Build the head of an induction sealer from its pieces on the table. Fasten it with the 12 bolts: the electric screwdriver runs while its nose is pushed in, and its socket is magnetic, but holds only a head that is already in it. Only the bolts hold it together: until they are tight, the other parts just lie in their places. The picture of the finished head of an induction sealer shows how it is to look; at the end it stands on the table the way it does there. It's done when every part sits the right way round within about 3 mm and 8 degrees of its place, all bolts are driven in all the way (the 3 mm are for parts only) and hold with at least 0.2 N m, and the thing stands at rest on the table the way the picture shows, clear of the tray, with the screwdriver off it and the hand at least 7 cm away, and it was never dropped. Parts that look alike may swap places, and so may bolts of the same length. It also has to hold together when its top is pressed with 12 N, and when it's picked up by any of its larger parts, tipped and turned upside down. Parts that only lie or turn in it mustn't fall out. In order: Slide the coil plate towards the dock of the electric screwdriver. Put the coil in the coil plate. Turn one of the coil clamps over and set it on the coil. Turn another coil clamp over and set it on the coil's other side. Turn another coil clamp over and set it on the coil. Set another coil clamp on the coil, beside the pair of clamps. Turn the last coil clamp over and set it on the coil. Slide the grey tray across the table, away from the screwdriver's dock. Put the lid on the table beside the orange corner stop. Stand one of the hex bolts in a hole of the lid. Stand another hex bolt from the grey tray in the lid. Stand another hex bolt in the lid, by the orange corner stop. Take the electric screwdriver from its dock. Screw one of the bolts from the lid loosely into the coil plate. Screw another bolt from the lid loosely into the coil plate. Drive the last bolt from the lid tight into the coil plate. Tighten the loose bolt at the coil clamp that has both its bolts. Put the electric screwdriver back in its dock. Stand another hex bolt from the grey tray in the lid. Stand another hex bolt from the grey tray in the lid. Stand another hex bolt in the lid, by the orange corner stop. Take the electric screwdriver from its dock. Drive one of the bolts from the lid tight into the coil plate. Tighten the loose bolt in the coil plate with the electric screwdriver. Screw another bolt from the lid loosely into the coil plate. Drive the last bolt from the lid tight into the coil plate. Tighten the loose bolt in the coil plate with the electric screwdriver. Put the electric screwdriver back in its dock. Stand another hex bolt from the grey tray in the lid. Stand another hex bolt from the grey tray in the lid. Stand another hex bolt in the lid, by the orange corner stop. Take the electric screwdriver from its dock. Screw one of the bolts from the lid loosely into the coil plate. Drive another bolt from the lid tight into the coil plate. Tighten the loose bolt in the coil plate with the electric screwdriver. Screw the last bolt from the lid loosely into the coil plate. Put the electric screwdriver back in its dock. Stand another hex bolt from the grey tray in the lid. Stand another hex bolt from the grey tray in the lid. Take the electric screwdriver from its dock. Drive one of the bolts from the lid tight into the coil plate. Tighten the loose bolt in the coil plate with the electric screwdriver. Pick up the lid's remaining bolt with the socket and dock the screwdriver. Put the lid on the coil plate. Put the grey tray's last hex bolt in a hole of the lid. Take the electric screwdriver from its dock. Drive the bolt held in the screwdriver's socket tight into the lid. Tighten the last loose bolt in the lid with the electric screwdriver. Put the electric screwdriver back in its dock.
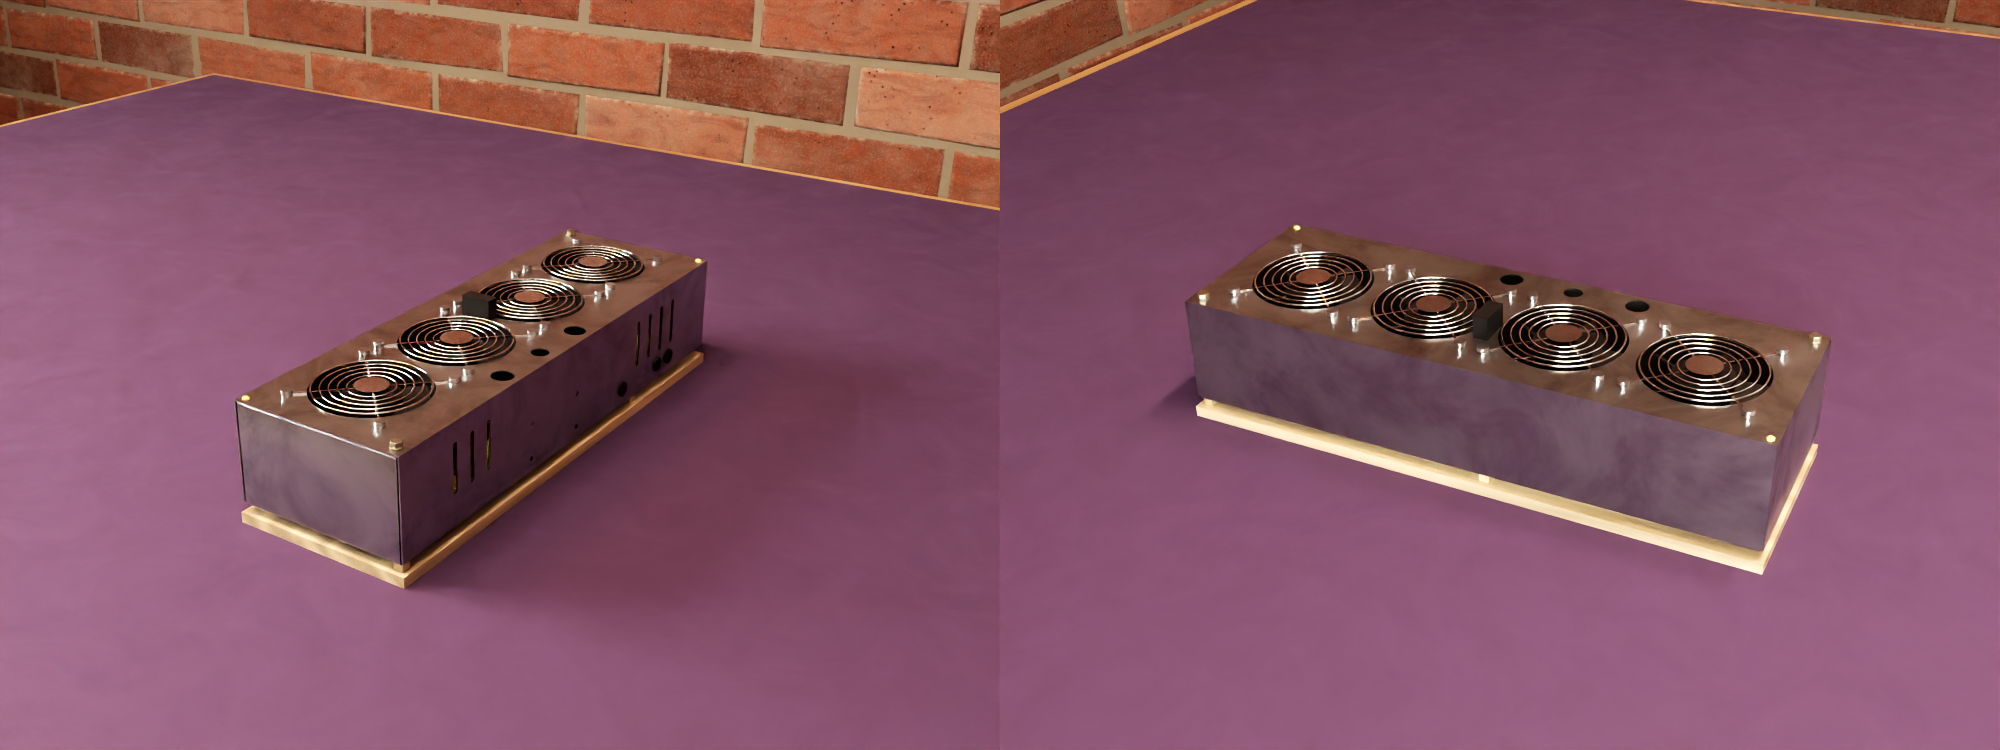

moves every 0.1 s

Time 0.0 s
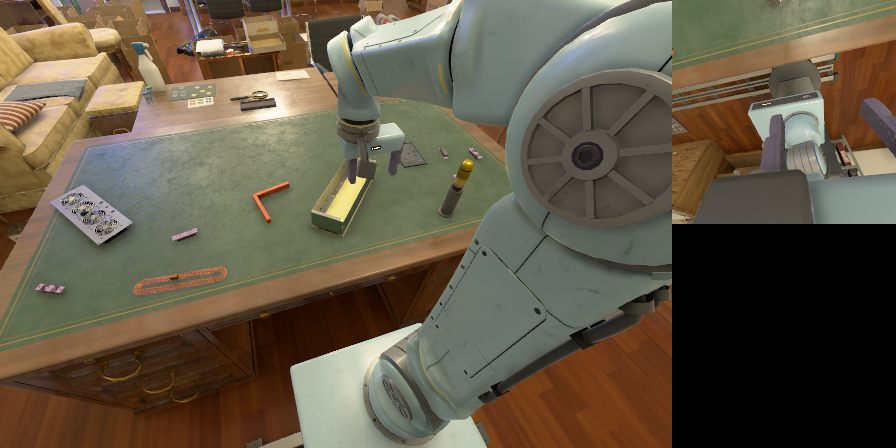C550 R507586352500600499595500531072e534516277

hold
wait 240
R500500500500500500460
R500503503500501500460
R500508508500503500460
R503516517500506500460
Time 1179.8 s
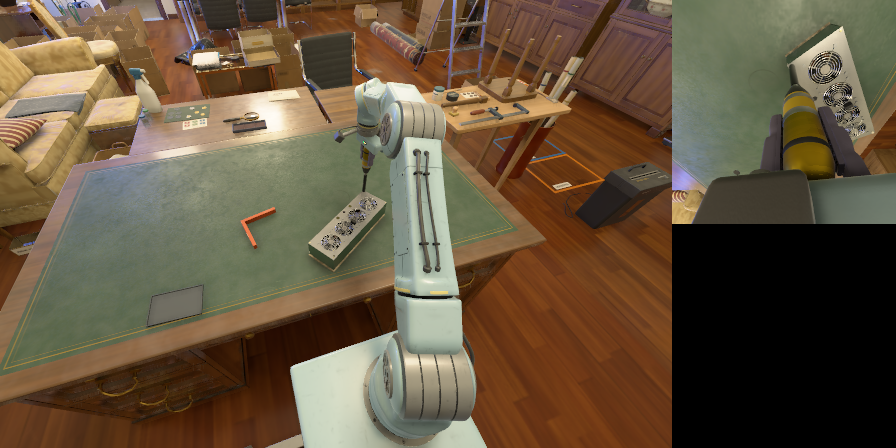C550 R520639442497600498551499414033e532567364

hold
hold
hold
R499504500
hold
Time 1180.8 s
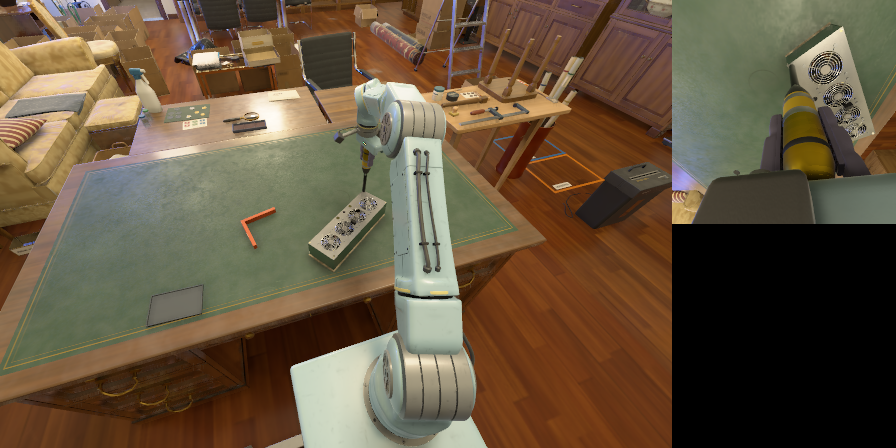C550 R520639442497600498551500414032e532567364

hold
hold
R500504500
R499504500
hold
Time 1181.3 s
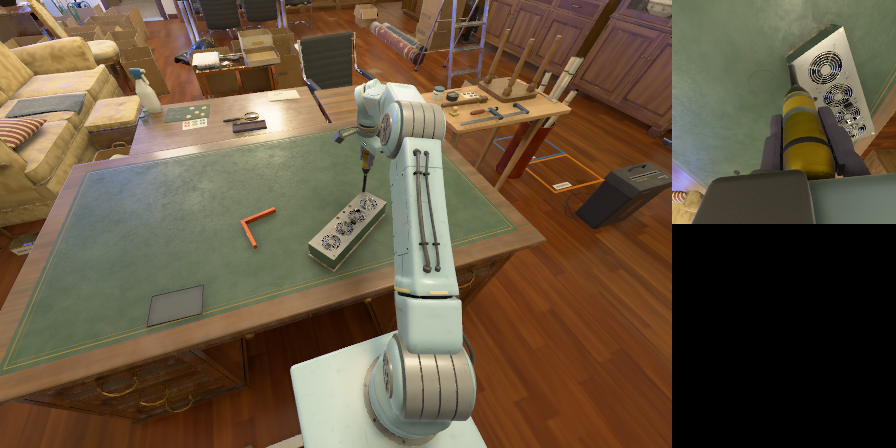C550 R520640442498600498551499414032e532567364

hold
R500504500
hold
R500503500
hold
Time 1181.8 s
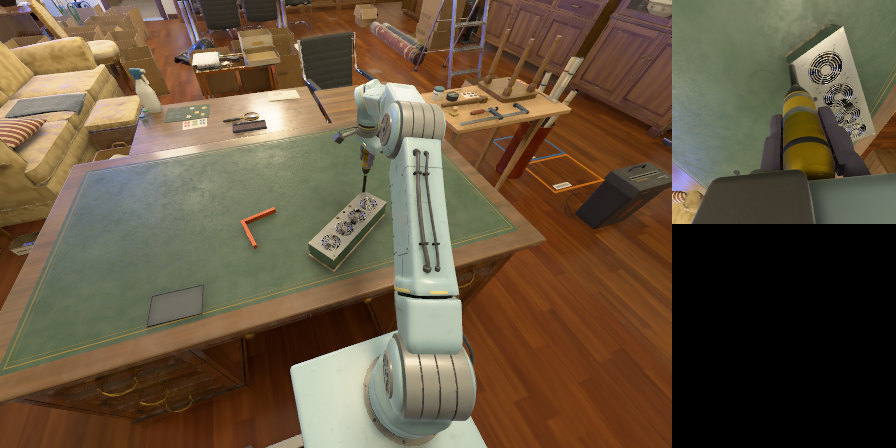C550 R520640442498600498551499414032e532568364

hold
hold
hold
hold
hold
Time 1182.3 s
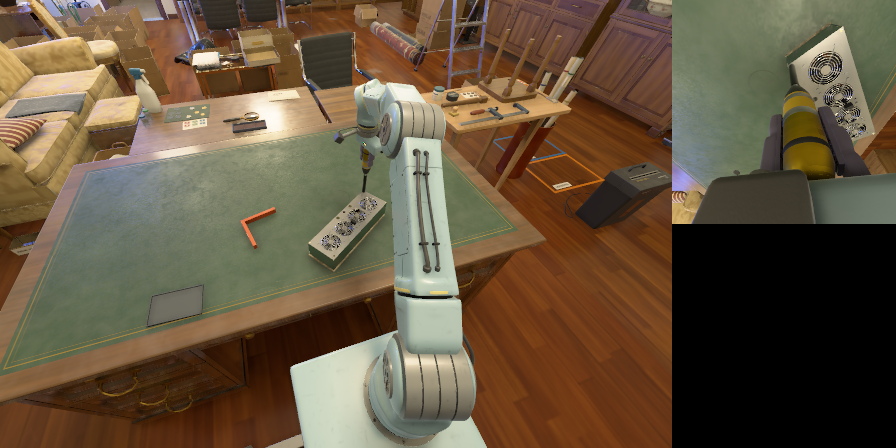C550 R520640442498600498551499414032e532568364

hold
R500504501
hold
hold
hold
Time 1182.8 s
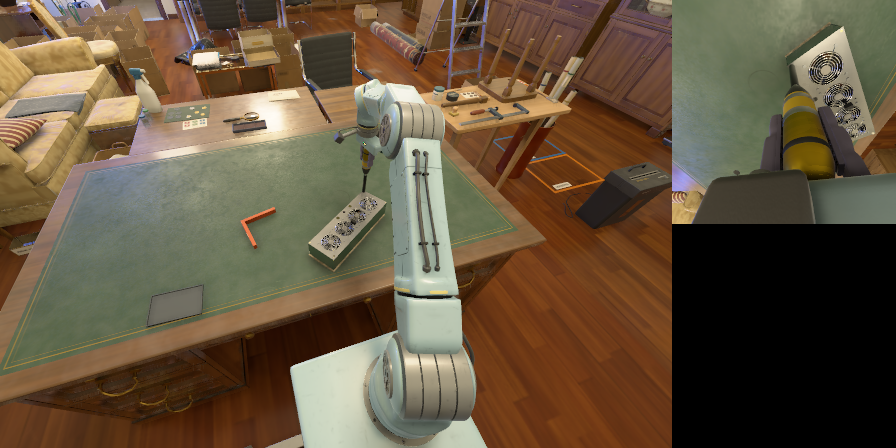C550 R520640442497600497551499414032e532568365

hold
hold
hold
hold
hold
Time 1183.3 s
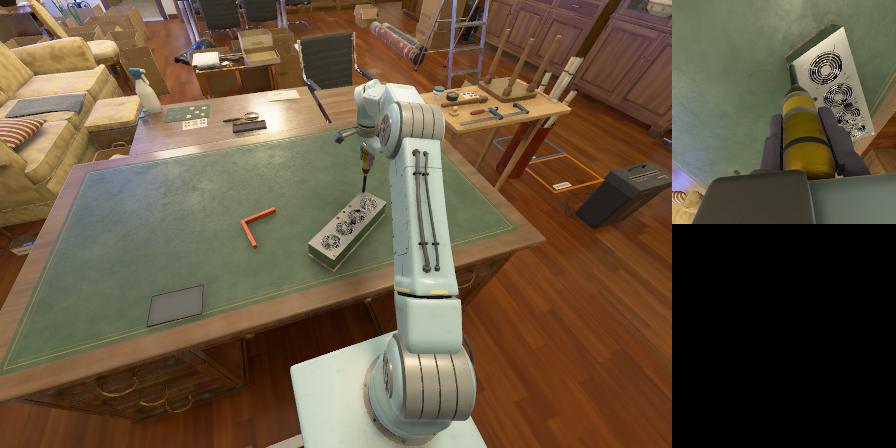C550 R520640442497600497551499414032e532568365

hold
hold
hold
hold
hold
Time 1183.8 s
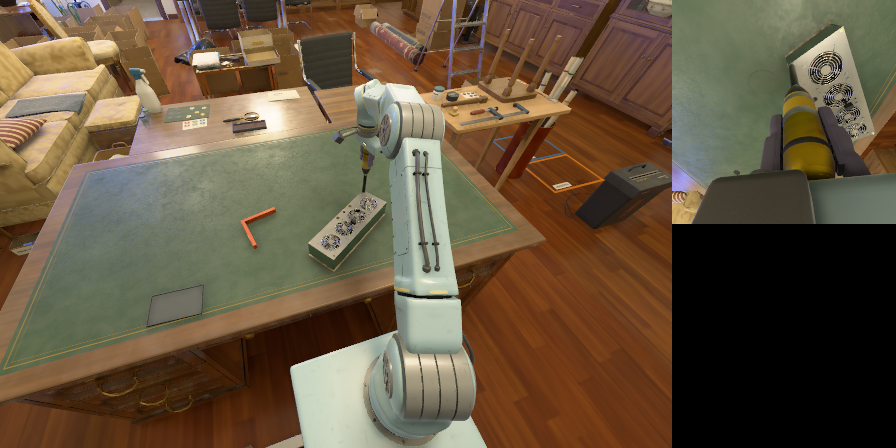C550 R520640442497600497551499414032e532568365

hold
R500501500
R500499499
hold
hold
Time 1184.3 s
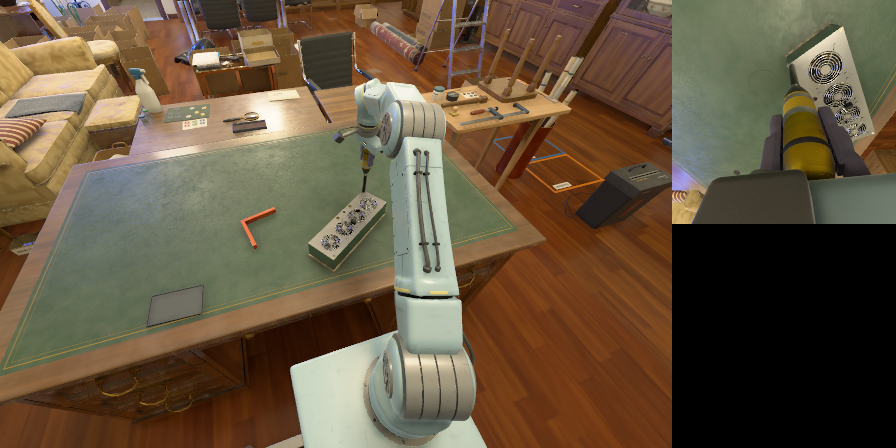C550 R520639442497600498551500414032e532567364

R500504500
R500506501
hold
hold
hold
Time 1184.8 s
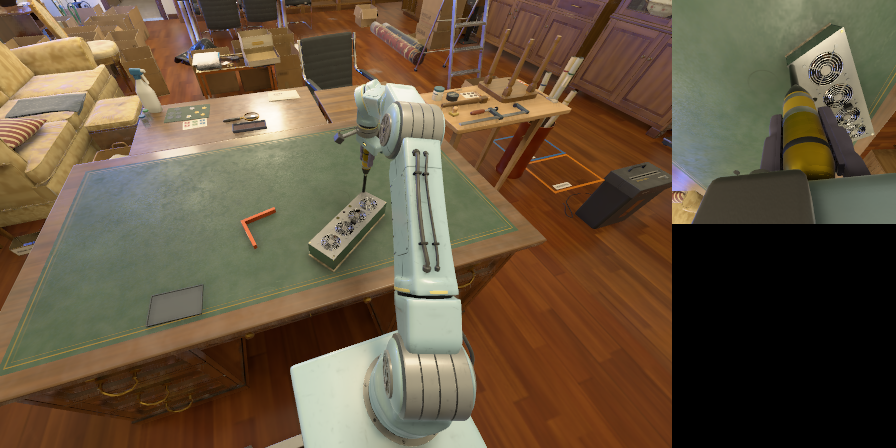C550 R520640442497600497551499414032e532568365

hold
hold
hold
hold
hold
